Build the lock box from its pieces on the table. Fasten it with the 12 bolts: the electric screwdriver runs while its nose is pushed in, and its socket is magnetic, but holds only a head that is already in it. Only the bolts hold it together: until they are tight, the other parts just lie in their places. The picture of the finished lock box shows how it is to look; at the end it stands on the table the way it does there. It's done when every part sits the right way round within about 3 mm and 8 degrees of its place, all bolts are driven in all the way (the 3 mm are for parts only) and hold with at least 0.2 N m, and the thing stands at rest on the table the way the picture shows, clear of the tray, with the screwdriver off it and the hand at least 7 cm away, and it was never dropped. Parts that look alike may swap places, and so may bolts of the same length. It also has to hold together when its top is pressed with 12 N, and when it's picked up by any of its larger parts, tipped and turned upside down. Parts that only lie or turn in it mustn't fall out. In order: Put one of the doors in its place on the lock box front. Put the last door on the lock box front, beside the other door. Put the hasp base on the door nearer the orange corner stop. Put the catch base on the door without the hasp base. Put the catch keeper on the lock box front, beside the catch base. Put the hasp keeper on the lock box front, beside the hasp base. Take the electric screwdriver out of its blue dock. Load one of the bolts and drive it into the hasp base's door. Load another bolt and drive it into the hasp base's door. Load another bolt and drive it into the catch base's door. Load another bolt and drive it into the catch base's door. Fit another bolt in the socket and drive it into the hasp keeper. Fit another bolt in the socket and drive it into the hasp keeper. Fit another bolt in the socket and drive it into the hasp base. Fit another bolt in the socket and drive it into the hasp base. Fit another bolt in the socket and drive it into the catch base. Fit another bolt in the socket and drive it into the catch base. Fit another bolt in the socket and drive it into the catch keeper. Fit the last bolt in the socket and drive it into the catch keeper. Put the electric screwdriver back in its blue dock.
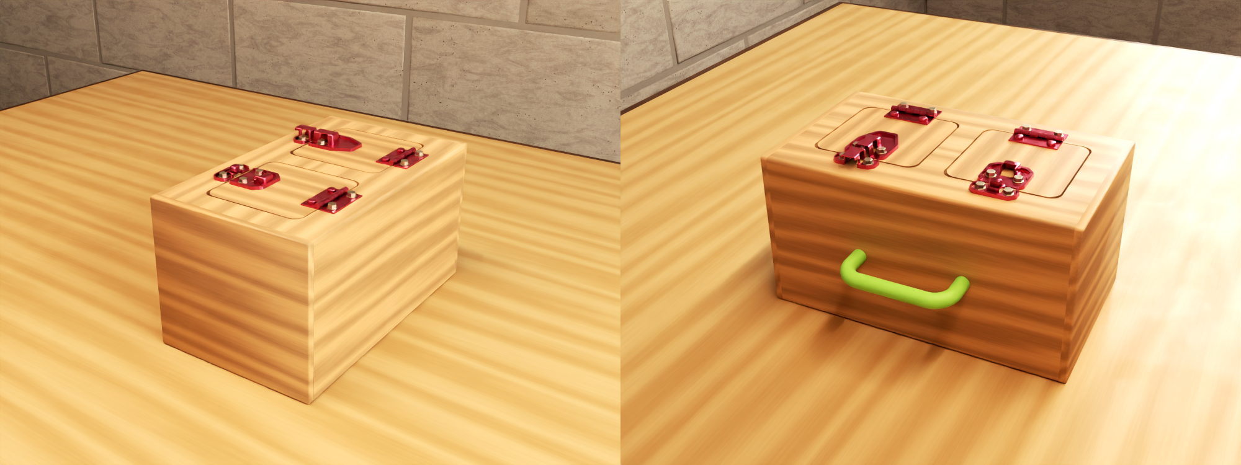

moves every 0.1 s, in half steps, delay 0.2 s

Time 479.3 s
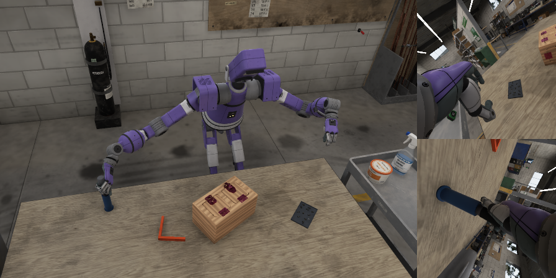C540 R368809512425539447562516423000t564597579i523567600m505551589r488550586e438783608 L665774567495594466516534593030t516484607i516422608m506456574r490460566e662783661

R499474503i499495496m500497495r500498496
R501468502t500499500i500495496m500497495r500498495
R502460499i500495496m500498495
R501452497i500495496m500498495r500498495
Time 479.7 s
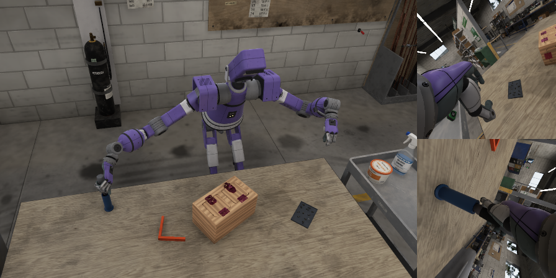C540 R368806512424539448562517423000t565596580i522564598m505548586r488547585e437781609 L665774567495594466516534593030t516484607i516422608m506456574r490460566e662783661

R500444496i500495496m500498495
R500438496i500495496m500498494r500498495
R501432497m500498494r500498495
R501430497i500496496m500498494
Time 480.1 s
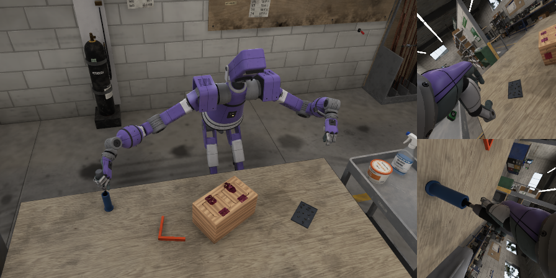C540 R368795511425539447562517424000t564596579i522560597m505545584r488545583e434777610 L665774567495594466516534593030t516484607i516422608m506456574r490460566e662783661

R500432496i500496496r500498495
R500430496i500496496m500498494
R503438496i499496496r500499495
R503448496i499496495m500498494r500499495
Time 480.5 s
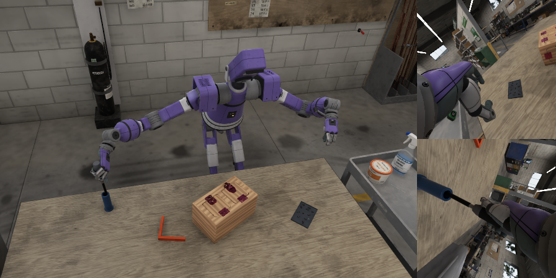C540 R368781511425539447562517424000t564596579i523557595m505542582r489543582e432770609 L665774567495594466516534593030t516484607i516422608m506456574r490460566e662783661

R501464497i500496495r500499495
R499474498499502498500i500496495m500499494r500499495
R500486500i500496495m500499494r500499494
Ri499496495m500499494
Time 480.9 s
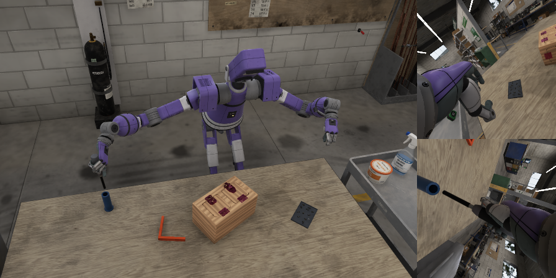C540 R368771510425539447562516423000t564596579i522554594m505540580r489541580e430766608 L665774567495594466516534593030t516484607i516422608m506456574r490460566e662783661

Rm500499494r500499494
R500498500i500496495m500499494
Rm500499494r499499494
Ri500497495m500499494
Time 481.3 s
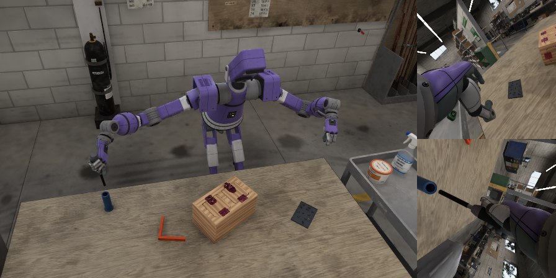C540 R368770510424539448562516423000t564596579i522550592m506538578r489539579e430766608 L665774567495594466516534593030t516484607i516422608m506456574r490460566e662783661

Ri500497495m500499494r499499494
Ri500497495m500500494r500500494
Ri500497495m499500494r500500494
Ri500497495m499500494r500500494
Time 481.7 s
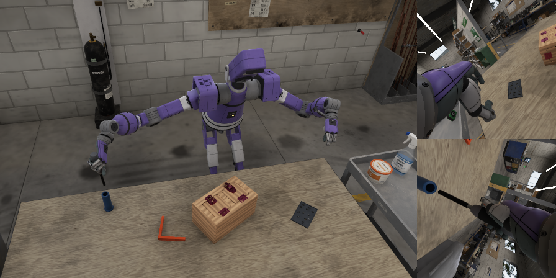C540 R368770510424539448562516423000t564596579i522548590m506536575r489536577e430765608 L665774567495594466516534593030t516484607i516422608m506456574r490460566e662783661

Ri500497495m500500494r500500494
Ri500497495m500500494r500500494
Ri500497495m500500494r499500493
Ri500497495m499500494
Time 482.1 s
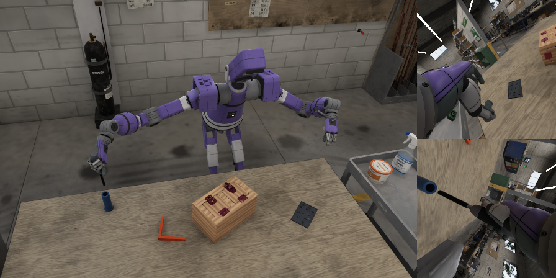C540 R368770510424539448562516423000t564596579i522546589m506534573r489535576e430766608 L665774567495594466516534593030t516484607i516422608m506456574r490460566e662783661

Ri500497495m499500494r499500493
Ri500497495m499500493
Ri500497495
Ri500497494r500501493
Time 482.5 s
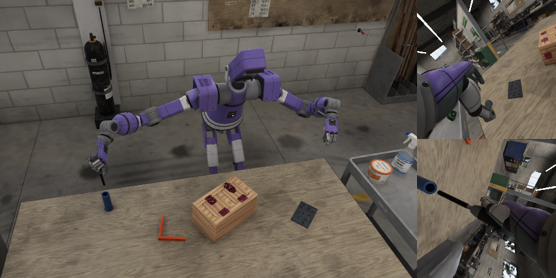C540 R368770510424539448562516423000t564596579i521544588m506533571r489533574e430766608 L665774567495594466516534593030t516484607i516422608m506456574r490460566e662783661

Rm500501493r500501493
Ri500497494
Rm499501493r499501493
Rm499501493r499501493
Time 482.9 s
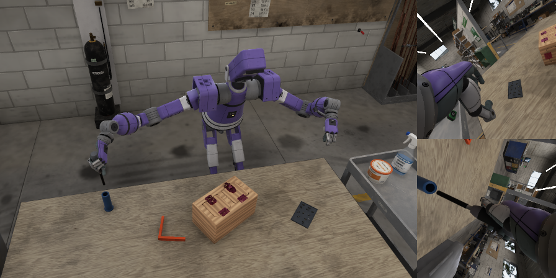C540 R368770510424539448562516423000t564596579i521542586m506532569r490532572e430766608 L665774567495594466516534593030t516484607i516422608m506456574r490460566e662783661

Ri500498494
Ri500498494m499501493r499501493
Ri500498494
Ri500498494m499501493r499501493
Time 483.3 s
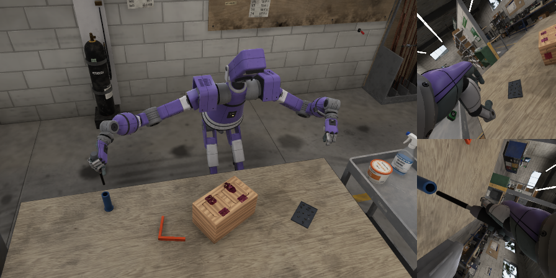C540 R368770510424539448562516423000t564596579i521540585m506531568r490530571e430766608 L665774567495594466516534593030t516484607i516422608m506456574r490460566e662783661

Ri500498494
Ri500498494m499501493r499501493
Ri500498494
Ri500498494m499501493r499502493
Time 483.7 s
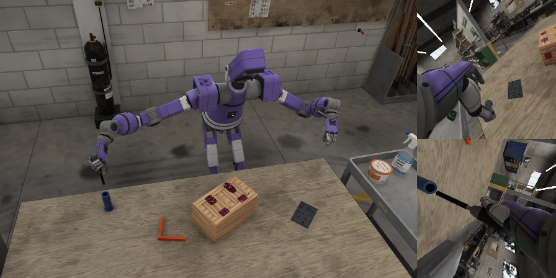C540 R368770510424539448562516423000t564596579i521539584m506530566r489529569e430766608 L665774567495594466516534593030t516484607i516422608m506456574r490460566e662783661

Ri500498494r499502493
Rr499502493
Ri500498494r499502493
Rr499502493
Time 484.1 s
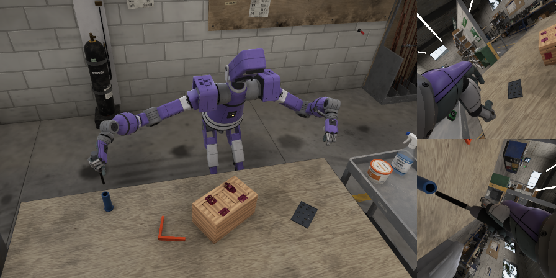C540 R368770510424539448562516423000t564596579i521538583m506529565r490528568e430766608 L665774567495594466516534593030t516484607i516422608m506456574r490460566e662783661

Ri500498494
Ri500498494r499502493
hold
Ri500498494r499502493
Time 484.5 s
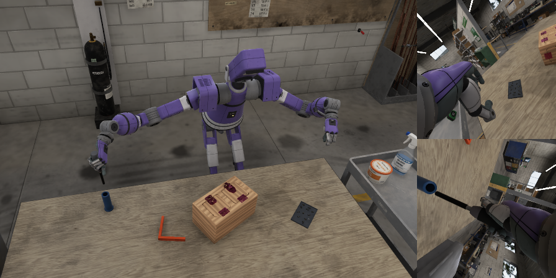C540 R368770510424539448562516423000t564596579i521537582m506529565r490528567e430766608 L665774567495594466516534593030t516484607i516422608m506456574r490460566e662783661

Ri500498494
Rr499502492
Ri500498494
Ri500498494
